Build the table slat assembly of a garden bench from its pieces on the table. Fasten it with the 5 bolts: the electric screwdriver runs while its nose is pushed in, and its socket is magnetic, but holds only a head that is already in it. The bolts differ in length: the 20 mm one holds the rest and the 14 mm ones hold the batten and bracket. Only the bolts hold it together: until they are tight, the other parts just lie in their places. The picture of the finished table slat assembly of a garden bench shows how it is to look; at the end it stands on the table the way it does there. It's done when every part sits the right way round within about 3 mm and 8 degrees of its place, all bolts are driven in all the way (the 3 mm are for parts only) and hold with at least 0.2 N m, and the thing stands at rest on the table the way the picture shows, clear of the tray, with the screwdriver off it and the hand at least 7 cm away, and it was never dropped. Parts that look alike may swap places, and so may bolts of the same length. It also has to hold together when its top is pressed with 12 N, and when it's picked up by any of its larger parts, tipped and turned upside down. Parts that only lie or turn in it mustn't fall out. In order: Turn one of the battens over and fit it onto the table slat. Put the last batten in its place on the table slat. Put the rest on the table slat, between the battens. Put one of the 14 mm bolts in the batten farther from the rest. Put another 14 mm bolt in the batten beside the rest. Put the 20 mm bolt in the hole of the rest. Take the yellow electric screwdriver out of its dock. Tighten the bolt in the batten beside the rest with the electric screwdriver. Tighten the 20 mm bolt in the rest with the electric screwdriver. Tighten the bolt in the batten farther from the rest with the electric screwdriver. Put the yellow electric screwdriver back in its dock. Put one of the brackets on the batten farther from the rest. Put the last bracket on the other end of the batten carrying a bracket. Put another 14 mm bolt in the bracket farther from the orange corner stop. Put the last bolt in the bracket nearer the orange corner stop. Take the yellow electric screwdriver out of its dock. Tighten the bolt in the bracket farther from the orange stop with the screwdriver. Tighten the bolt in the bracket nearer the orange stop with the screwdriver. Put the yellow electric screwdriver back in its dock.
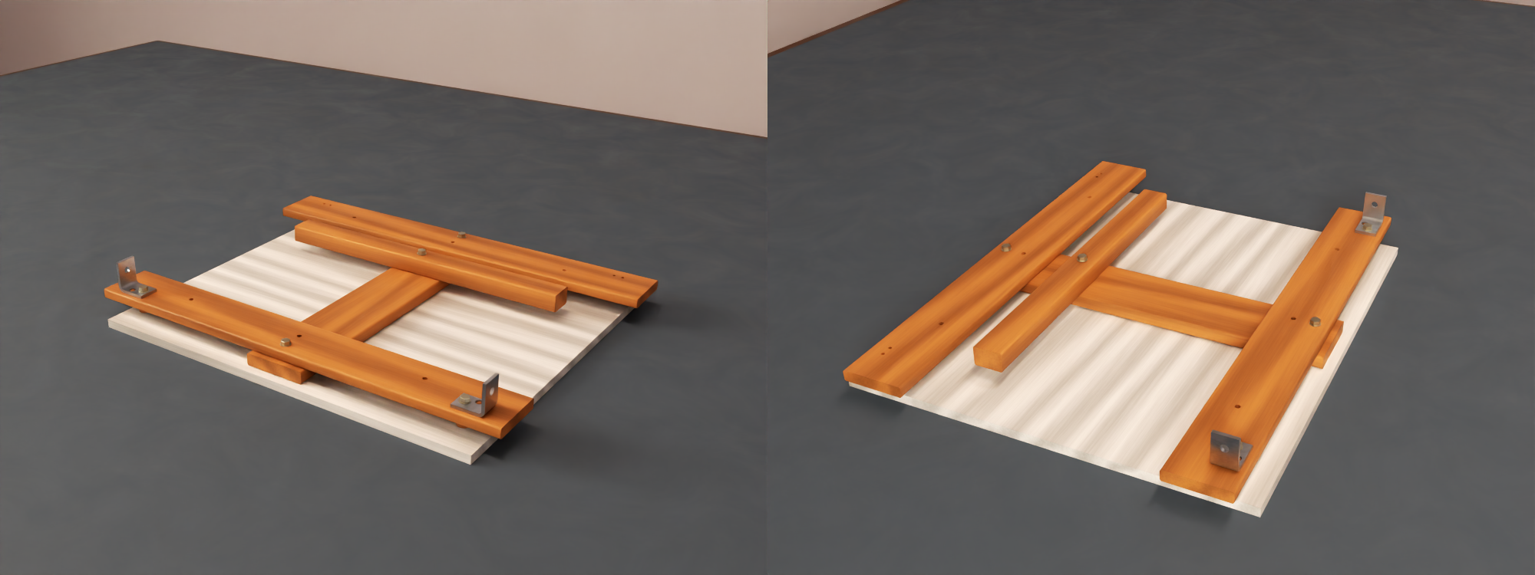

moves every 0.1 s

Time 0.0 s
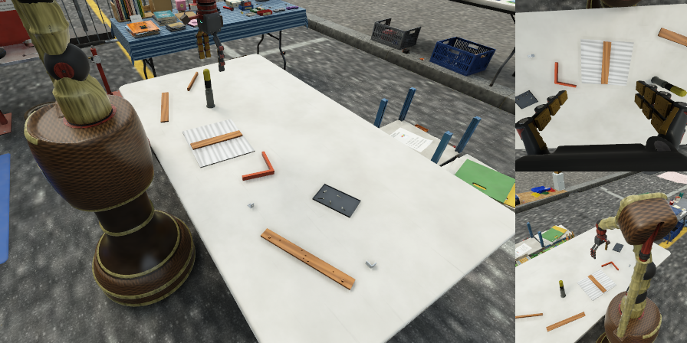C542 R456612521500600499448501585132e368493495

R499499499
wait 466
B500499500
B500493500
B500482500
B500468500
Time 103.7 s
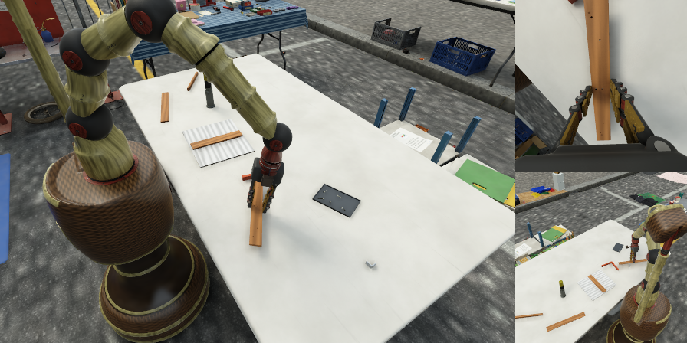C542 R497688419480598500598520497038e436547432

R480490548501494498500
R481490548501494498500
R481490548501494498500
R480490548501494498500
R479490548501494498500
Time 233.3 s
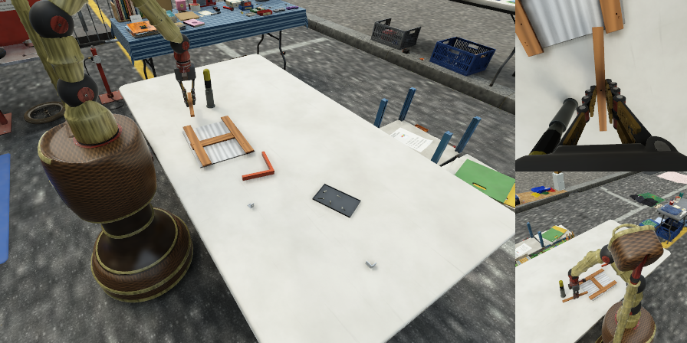C542 R415683578500600500403500476018e369534529

R536501460499495500500
R537501460499496499500
R537500460499496499500
R537500460499495499500
R537499460499495499500
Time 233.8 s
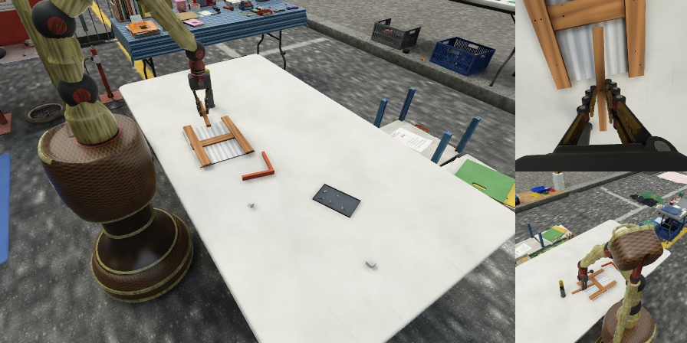C542 R434684557500600500405500468018e378534521

R537500460499495499500
R537500460499495499500
R537500460499496499500
R538500461499496499500
R535502464499496499500
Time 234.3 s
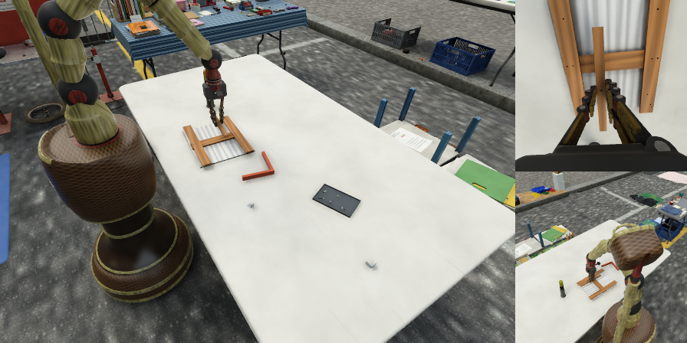C542 R454685537500600500408500460018e388537513

R529504470499496499500
R520508478499497499500
R511512488
R505513496
R501509500
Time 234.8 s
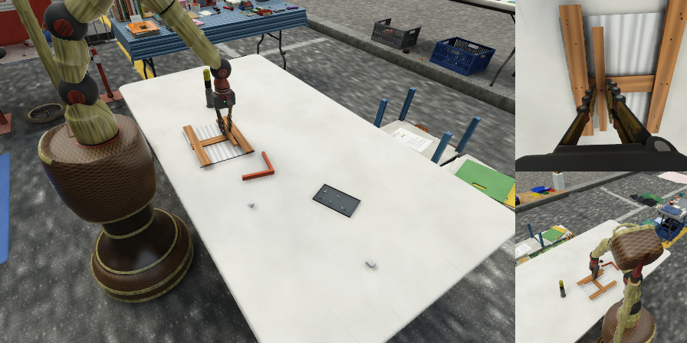C542 R461691530500600499410500457018e396542511

R500504501
hold
hold
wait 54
R499499499
R499501500
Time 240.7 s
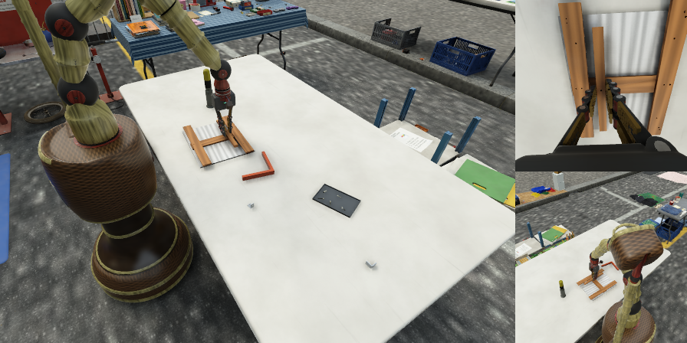C542 R461691530501600499410500457018e397542511

R498503500
R498503501
R498503501
R499503500
R499503500
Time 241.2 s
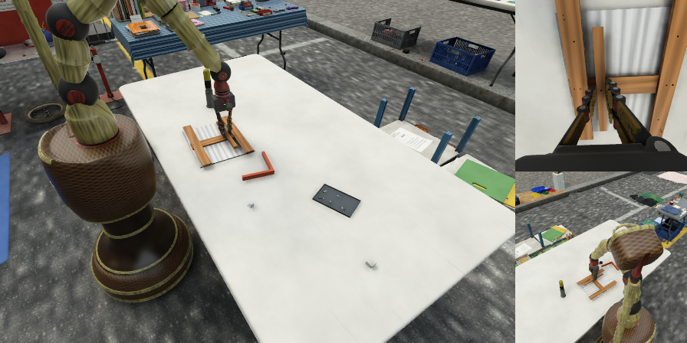C542 R461694530501600499410500457018e398544512

R500502499
R499501499
R499498500
hold
R499498500
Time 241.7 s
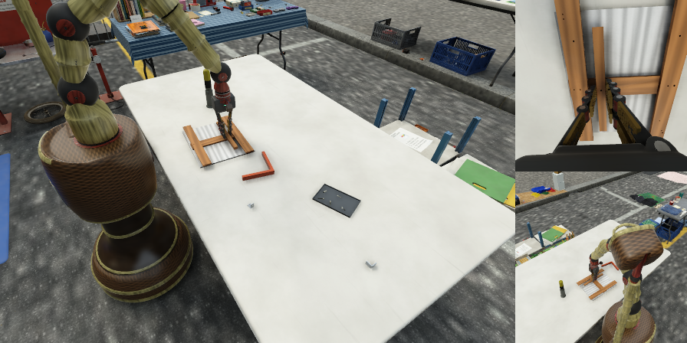C542 R461694530501600499410500457018e398544512

hold
hold
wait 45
R499497499500501500500
hold
hold
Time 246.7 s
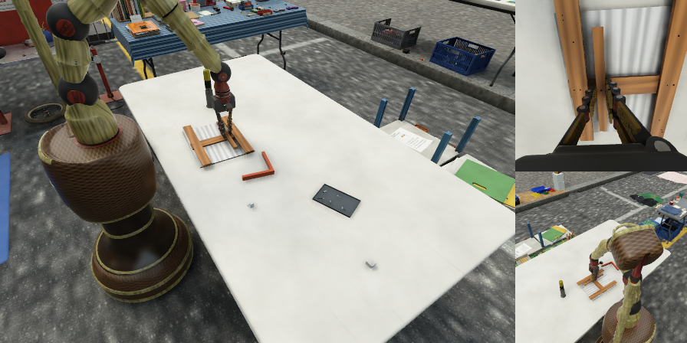C542 R461694530500600499409500458018e398544511

R499500500
R499501500
R499501499
R499502499501500499500
R499503499
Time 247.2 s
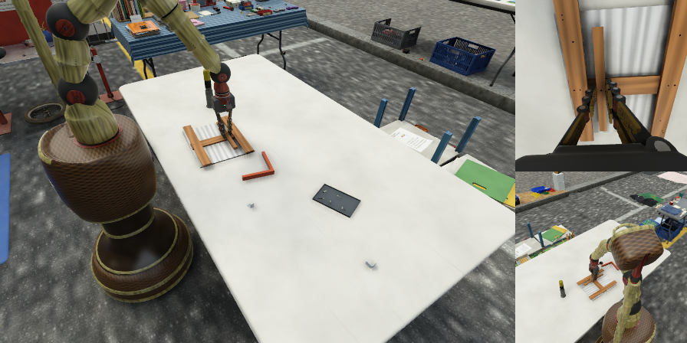C542 R461694530502600500409501458018e398544511

R499498500500500500500
R499498500
hold
hold
hold
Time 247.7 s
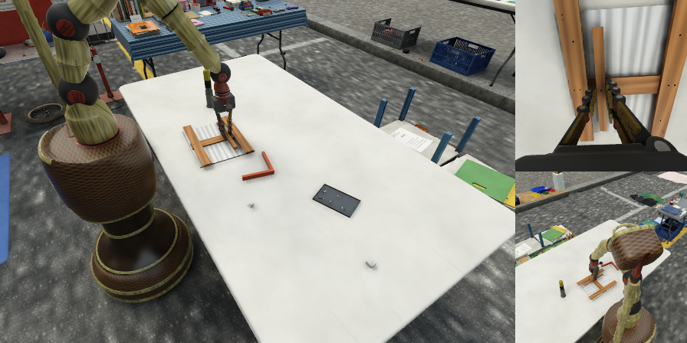C542 R461694530501600499409501458018e398544512

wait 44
R499498499
R499497499
hold
R499499499
R499501499
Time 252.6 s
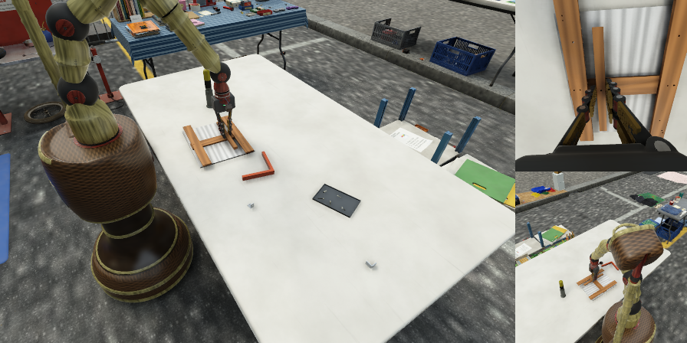C542 R461694530501600499409501458018e398544511

R500501500
R499498500
hold
hold
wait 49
R500498500
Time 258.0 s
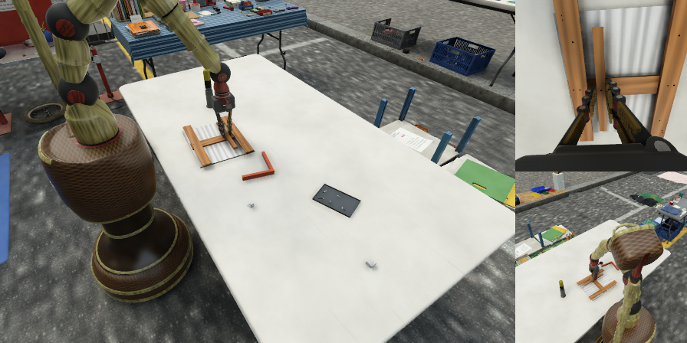C542 R461694530501600499409501458018e398544511

hold
R500498500
hold
R500500499
R499501499
R499502500
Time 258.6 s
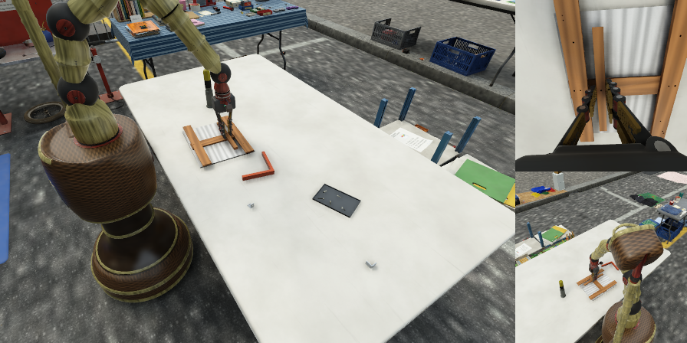C542 R461695530501600500409501458018e399544511

R499502500
R499498500
hold
hold
hold
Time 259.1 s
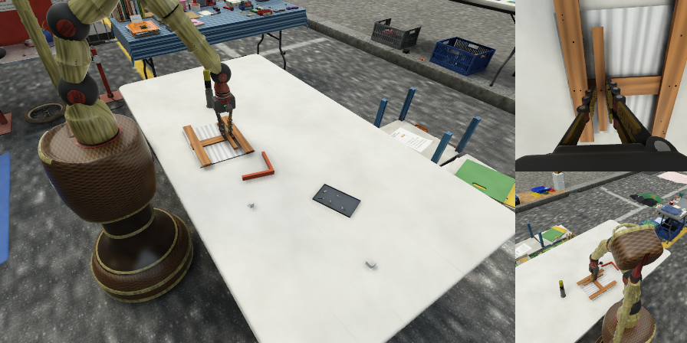C542 R461695530501600499409501458018e399544512

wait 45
R499499499500500500514
R499499499500500500506
hold
hold
hold
R499498500
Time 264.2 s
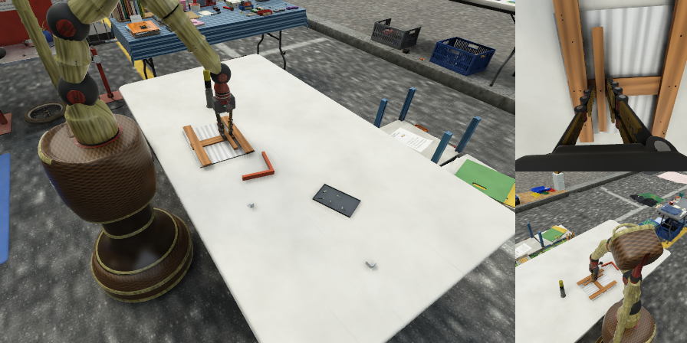C542 R461695530501600499409501458024e399544512

hold
R499495500
R499491500
R500485500
R500481499
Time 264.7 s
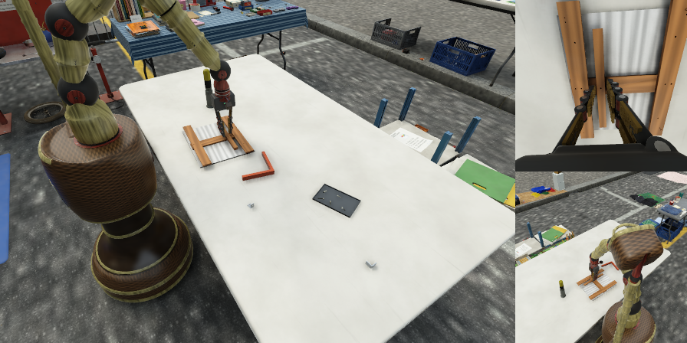C542 R461691530501600499409501458024e397543511

R500482499
R499487500
R499493500
hold
hold
hold
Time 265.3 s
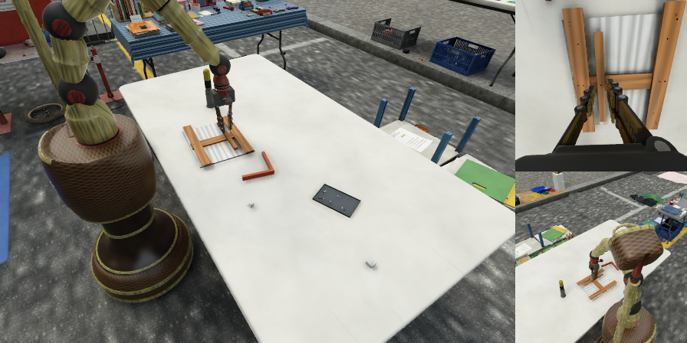C542 R461687530501600499409501458024e394540510

hold
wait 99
B500497500
B500490500
B500480500
B500470500
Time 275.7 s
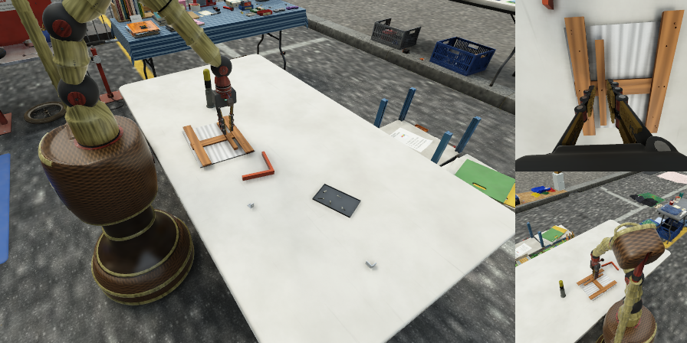C542 R464687526501600499409501458024e396540507

B500460500
B501451500
B501444499
B500438499
B500433500
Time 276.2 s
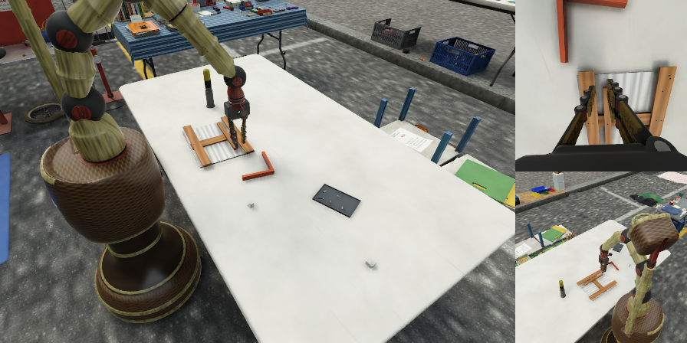C542 R479687501501600499409501458024e410540484

B501430500
B501429499
B500430499
B500432500
B501435500
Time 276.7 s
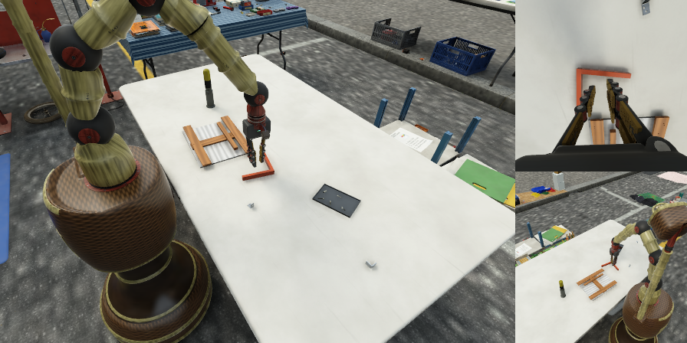C542 R498687470501600500409501458024e429540453

B501440499
B500447499
B500455500
B500464500
B500474500
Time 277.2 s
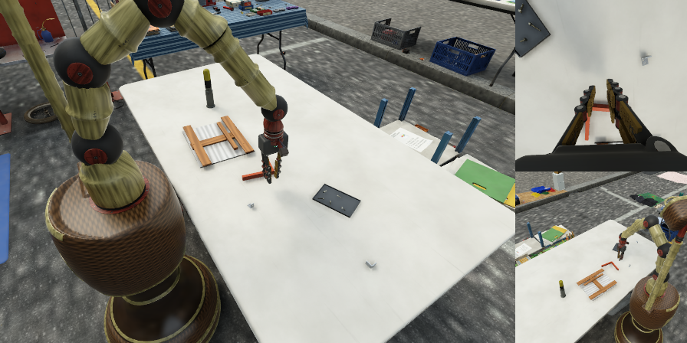C542 R511687449501600500409501458024e443540431

B500484500
hold
hold
hold
hold
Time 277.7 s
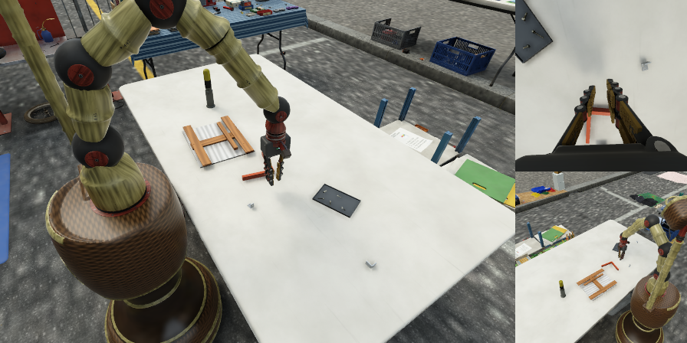C542 R512687447501600499409501458024e445540428

hold
hold
hold
hold
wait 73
R502498499
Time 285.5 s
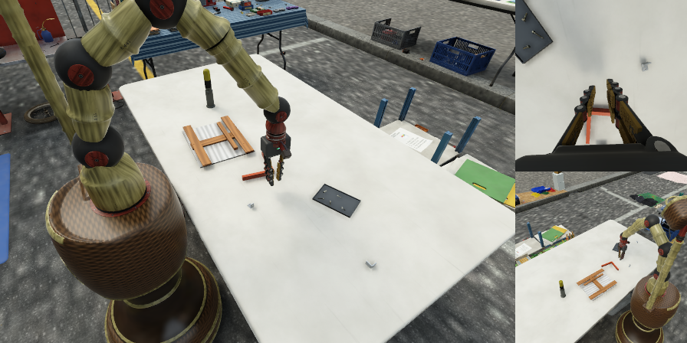C542 R512687447501600499409501458024e445540428

R507498497500499500500
R516499492500497500500
R528500487500495500500
R538499484500494500500
R543498482500493500500
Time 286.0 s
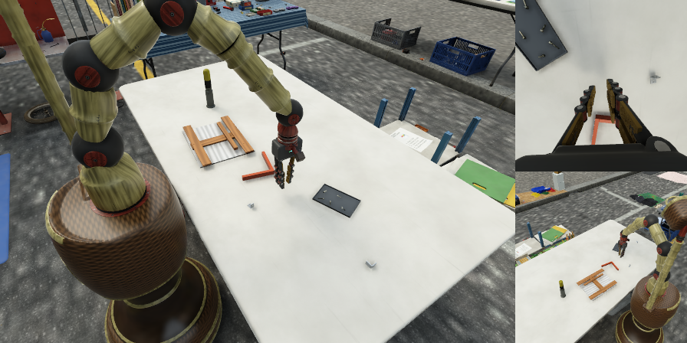C542 R523687443500600499412500452024e452544426

R544499480500492499500
R544499480500492499500
R543499481500492499500
R544499481500493499500
R544500482500493499500
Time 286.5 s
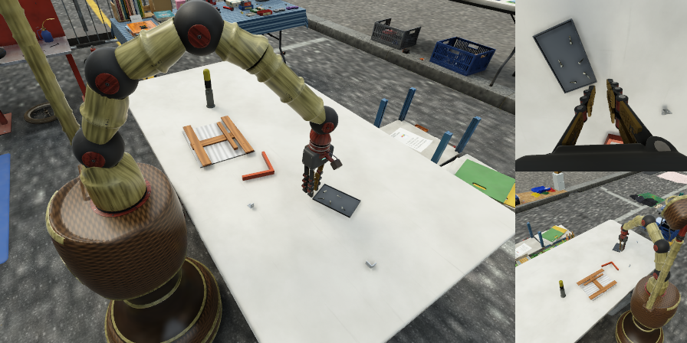C542 R547687433500600500420500441024e466553421

R544499482500492499500
R543499482500492499500
R541500482500493499500
R534503486500494499500
R524507490500496499500
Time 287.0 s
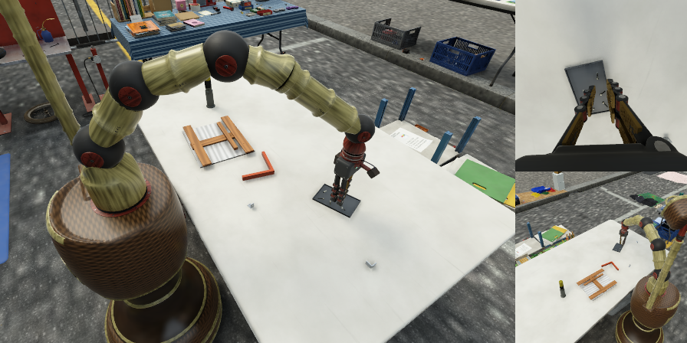C542 R569689424500600501428500430024e479567417

R512508495
R504506498499499498500
R499502500
R498499500500500499500
hold
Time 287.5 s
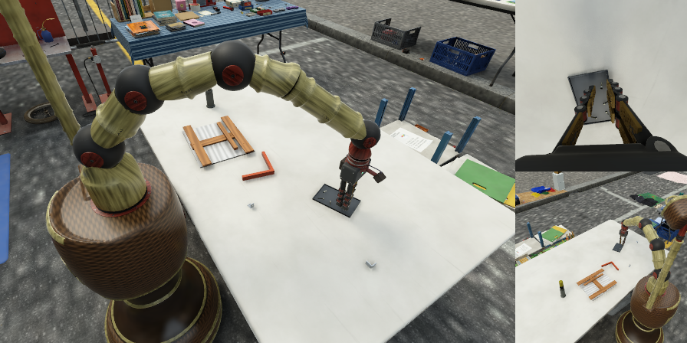C542 R573692422501600500430501429024e482571417

R499499500
hold
hold
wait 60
R498498500500500500476
R498499500
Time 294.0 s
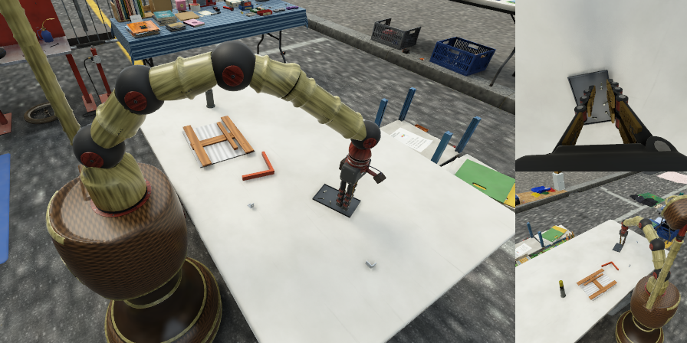C542 R573692422501600500430501429024e482571416

R499500500
R499502500
R498503500500501500500
R498504501
R498503501
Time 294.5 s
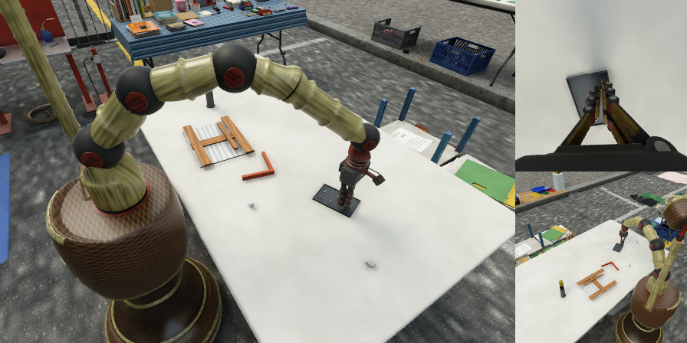C542 R573694422500600500429501430000e482572416

R498503500
R498503500500501500500
R498503500
R499502500
R499501500
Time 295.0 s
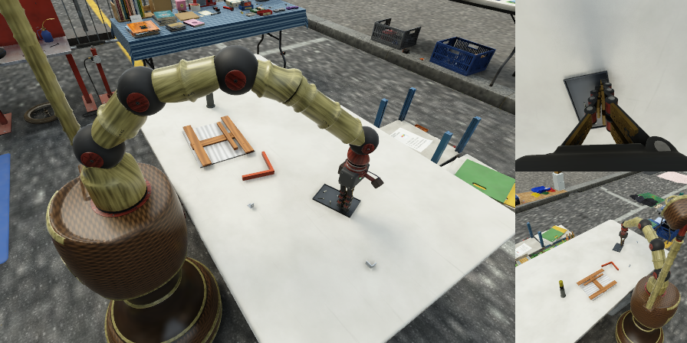C542 R573697422500600500428500430000e483573416

R499501500
R499502501
R499502501
R498498500
hold
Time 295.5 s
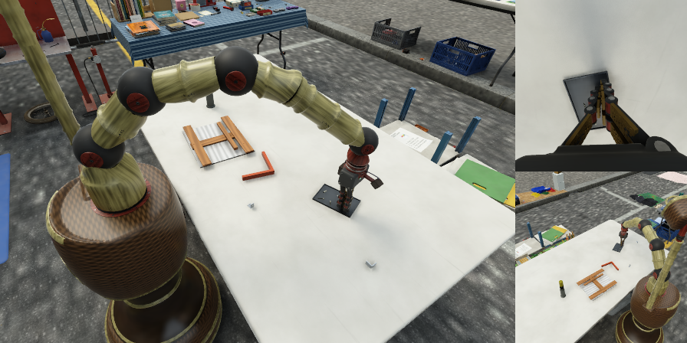C542 R572698422500600500428500430000e483574417

hold
hold
hold
hold
hold
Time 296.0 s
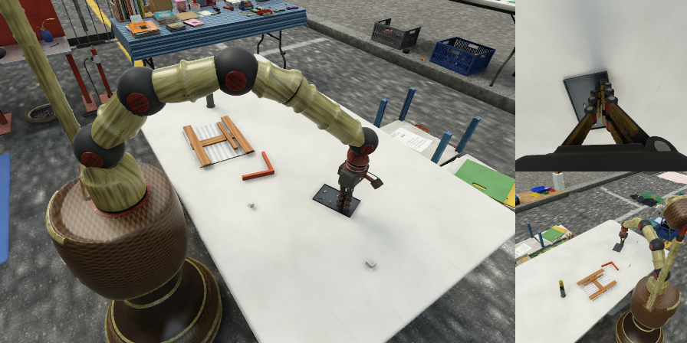C542 R572698422500600500428500430000e483574416

R499499500
hold
R500499501
R500499502
R500499503
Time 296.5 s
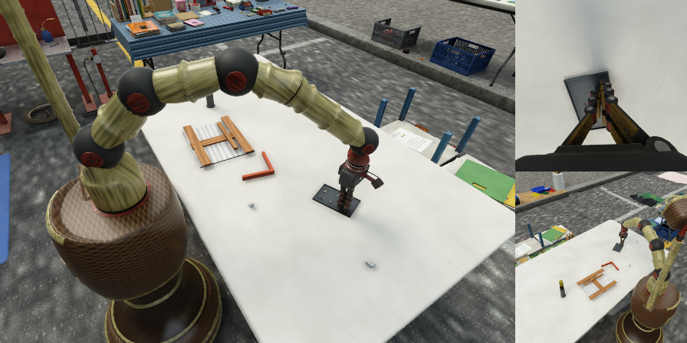C542 R573698422500600500428500430000e483574417

R500499503
R500499503
R500499503
R500499503
R500499503
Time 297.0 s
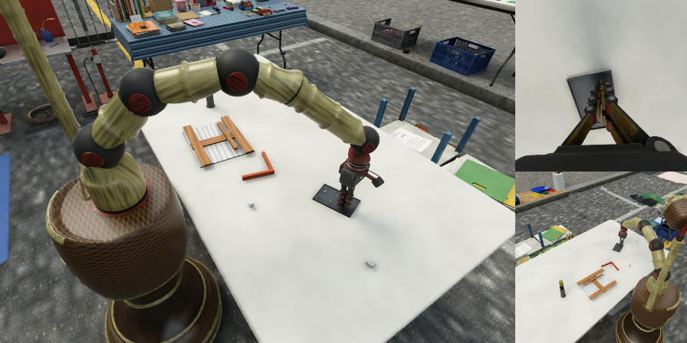C542 R574698424500600500428500430000e484575417

R500499503
R500498502
R499495502
R499490500500500499528
R497481498
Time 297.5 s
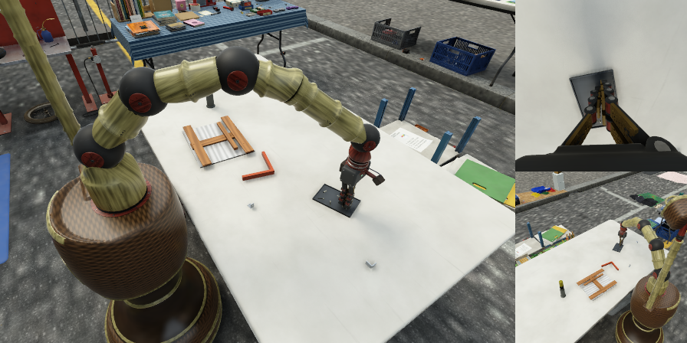C542 R574696424501600500428501430000e484574418

R496479497
R497485498
hold
hold
hold
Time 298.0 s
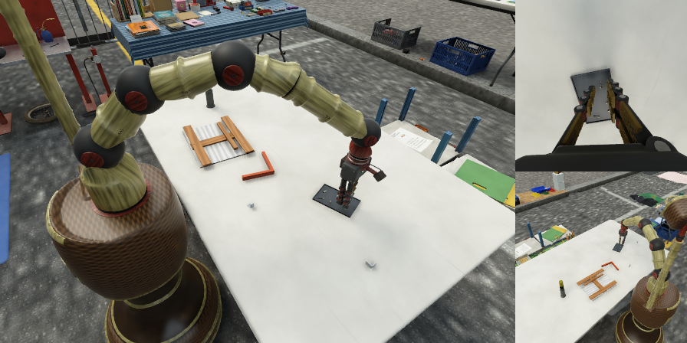C542 R574691424501600500428501430029e482571417

hold
hold
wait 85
R498498500500500500483
R498500500
R499501500
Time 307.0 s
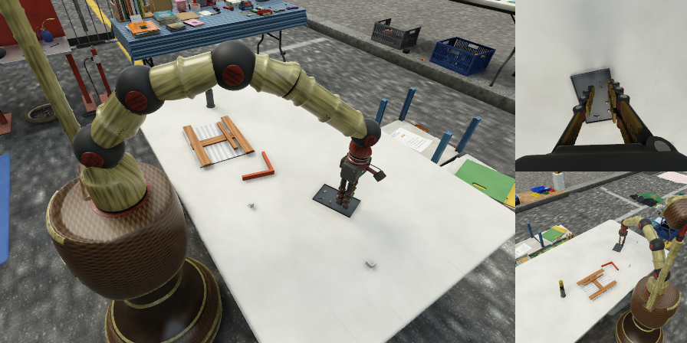C542 R573691424501600500428501430028e482571417

R499503500
R499503500500499500500
R498504500
R499503500500499500500
R499503500
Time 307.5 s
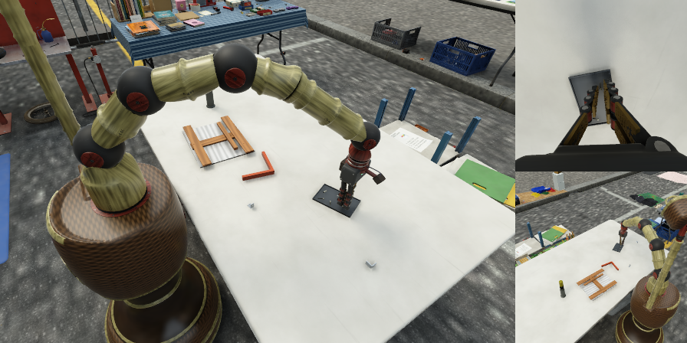C542 R574694423500600500429501429011e483573417

R499503500
R499504500500499500500
R499504500
R499504500
R498504501500499499500
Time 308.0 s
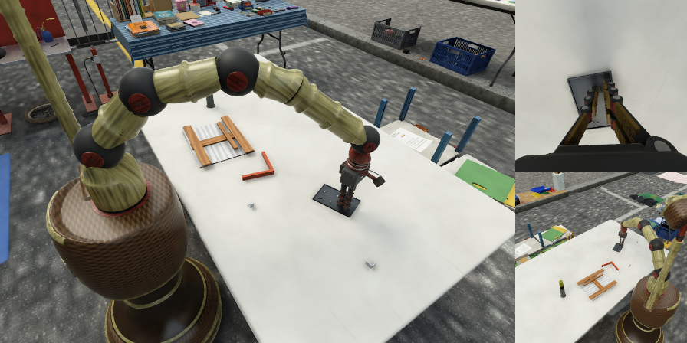C542 R574697423500600500430500429011e484575417

R498503501
R499502500
R499502500
R499502500
R499498500
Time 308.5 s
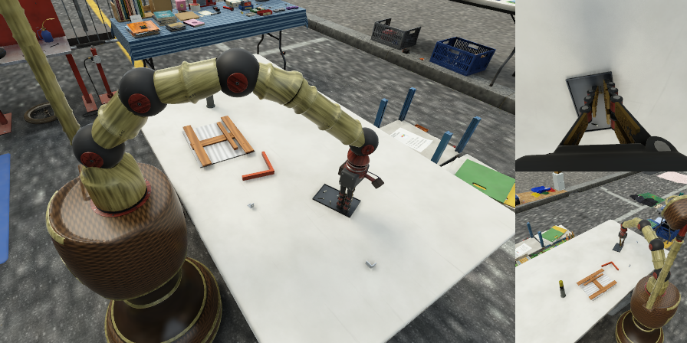C542 R574699423501600501431501428011e484575417

hold
hold
hold
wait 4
R498498500500500500497
hold
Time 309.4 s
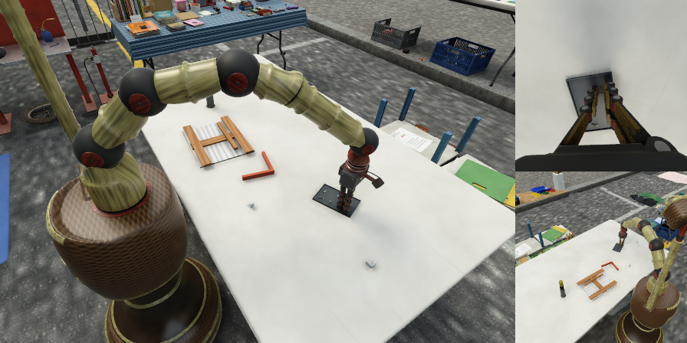C542 R574699423501600501431501428011e484575417

hold
hold
R499498501499500500497
hold
R499498501500500500500
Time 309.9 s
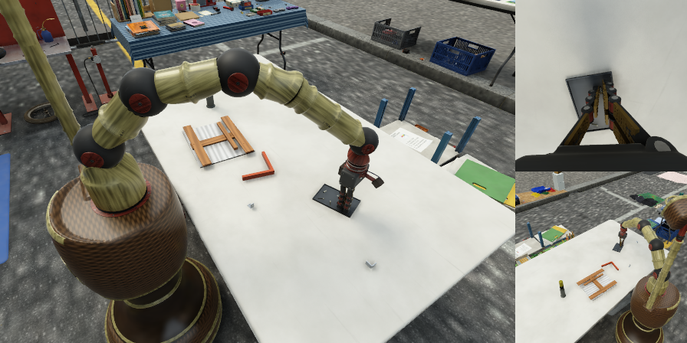C542 R574699424501600500431500428006e484575417

R499498500
hold
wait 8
R498497500
R498494501500501500500
R497490502500503500500
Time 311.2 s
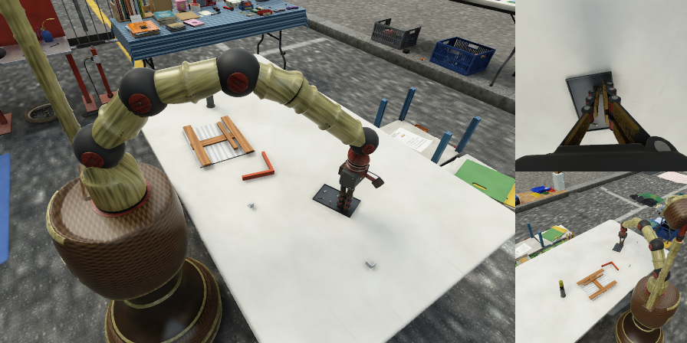C542 R574698423500600500430500428006e484575417

R494484506500509500500
R489481510500516500500
R484480514500523500500
R481482517500528500500
R480485519500531500500
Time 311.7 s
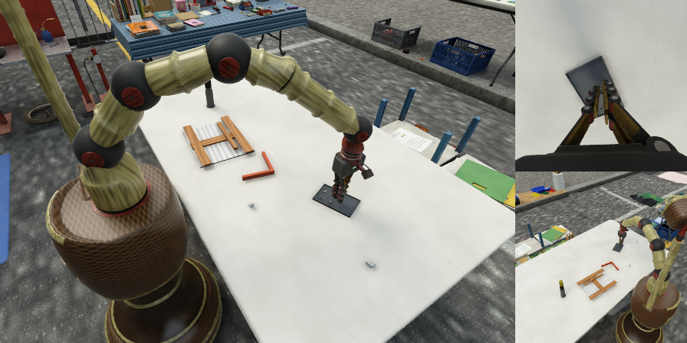C542 R568690429501600500411501454006e478566420

R479488520500531500500
R477493521500532501500
R477496521500532500500
R476498522500532500500
R476498522500532501500
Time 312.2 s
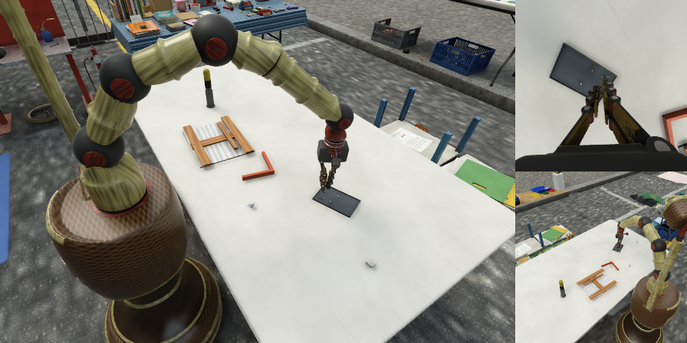C542 R557688440501600499401501511006e471559425

R477497522500532501500
R477499521500532500500
R477498522500531500500
R477498522501531500500
R476498522501532500500
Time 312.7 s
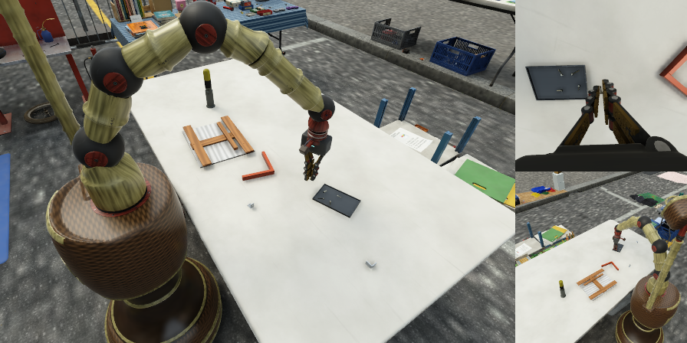C542 R545687452501600499422501563006e464554431

R476498522500532501500
R476498522500532501500
R476499522500532500500
R476499521501532500500
R477498521501532500500
